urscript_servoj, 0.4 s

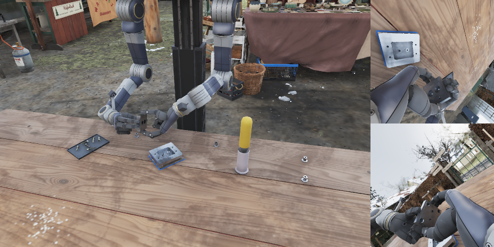R joints 20 1 -9 67 111 -73 -44, 447 -54 136, 0 100 0, 94 0 34, 57, tips 15 12 124, 23 83 125, 6 83 125, -10 43 56, -22 42 51. L joints -9 6 1 91 52 -75 85, 445 -37 136, 3 -100 1, -34 0 94, 55, tips 15 -13 125, 24 -83 125, 6 -83 125, -10 -43 56, -22 -41 51. Torso joints 620. Base. Camera 1216 359 662, -81 -24 -54, -26 96 -4
servoj([0.3406, 0.0097, -0.1529, 1.1729, 1.9385, -1.2689, -0.7711]) # right
rq_move(105) # right
set_thumb([0.015, 0.012, 0.124]) # right
set_index([0.023, 0.083, 0.125]) # right
set_middle([0.006, 0.083, 0.125]) # right
set_ring([-0.010, 0.043, 0.056]) # right
set_little([-0.022, 0.042, 0.051]) # right
servoj([-0.1593, 0.1014, 0.0255, 1.5959, 0.9059, -1.3062, 1.4922]) # left
rq_move(110) # left
set_thumb([0.015, -0.013, 0.125]) # left
set_index([0.024, -0.083, 0.125]) # left
set_middle([0.006, -0.083, 0.125]) # left
set_ring([-0.010, -0.043, 0.056]) # left
set_little([-0.022, -0.041, 0.051]) # left
set_torso([0.620])
set_base([0.000, 0.000, 0.0000])

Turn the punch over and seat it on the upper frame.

servoj([0.3785, 0.0187, -0.1158, 1.1686, 1.9036, -1.3333, -0.7425]) # right
rq_move(91) # right
set_thumb([0.014, 0.009, 0.124]) # right
set_index([0.023, 0.087, 0.125]) # right
set_middle([0.006, 0.087, 0.125]) # right
set_little([-0.021, 0.041, 0.051]) # right
servoj([-0.1581, 0.1014, 0.0262, 1.5964, 0.9056, -1.3083, 1.4917]) # left
rq_move(149) # left
set_thumb([0.018, -0.049, 0.115]) # left
set_index([0.023, -0.063, 0.122]) # left
set_middle([0.005, -0.063, 0.120]) # left
set_ring([-0.011, -0.043, 0.055]) # left
set_little([-0.021, -0.041, 0.051]) # left
set_base([0.000, 0.000, 0.0002])
